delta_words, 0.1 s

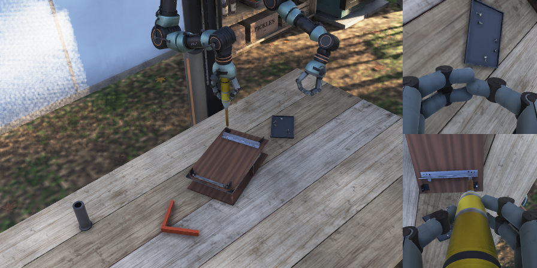R 15 981 1434, 1 100 1, -87 1 50, 24, tips 0 -21 145, 12 21 146, -12 19 147. L 350 1143 1641, -44 83 -35, -89 -44 8, 0, tips 0 5 128, 12 -3 130, -12 -4 130. Base. Camera 2012, -5 63 78, 100 8 0

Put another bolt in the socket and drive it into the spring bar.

R left 4 near 2 tipaway 0 close 15t500526488i500479492m500480491 L left 3 up 1 near 2 tipaway 0 open 1t500499499i500500500m500502499 B500502500
